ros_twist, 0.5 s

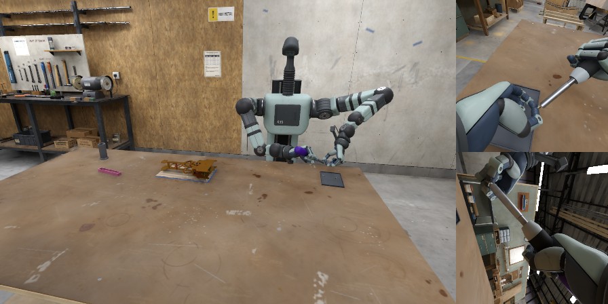R 571 92 121, 76 50 -42, -1 66 75, 0, tips 30 53 86, 17 30 59, 5 29 58, -8 27 55. L 453 166 71, 8 -78 -62, -84 -39 38, 0, tips 15 -32 90, 16 -43 92, 5 -38 53, -8 -37 47. Base. Camera 1588 -126 526, -93 -14 -34, -15 99 0

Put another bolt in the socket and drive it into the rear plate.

right_twist: {linear: {x: -0.005, y: 0.009, z: -0.003}, angular: {x: 0.00, y: 0.00, z: 0.00}}
right_gripper: {position: 0.000}
right_thumb: {thumb_x: -0.002, thumb_y: 0.003, thumb_z: -0.001}
right_index: {index_x: 0.000, index_y: 0.000, index_z: 0.000}
right_middle: {middle_x: 0.000, middle_y: 0.000, middle_z: 0.000}
right_ring: {ring_x: 0.000, ring_y: 0.000, ring_z: 0.000}
left_twist: {linear: {x: 0.000, y: 0.000, z: 0.000}, angular: {x: 0.00, y: 0.00, z: 0.00}}
left_gripper: {position: 0.000}
left_thumb: {thumb_x: 0.000, thumb_y: 0.000, thumb_z: 0.000}
left_index: {index_x: 0.000, index_y: 0.000, index_z: 0.000}
left_middle: {middle_x: 0.000, middle_y: 0.000, middle_z: 0.000}
left_ring: {ring_x: 0.000, ring_y: 0.000, ring_z: 0.000}
cmd_vel: {linear: {x: 0.000, y: 0.000}, angular: {z: 0.000}}
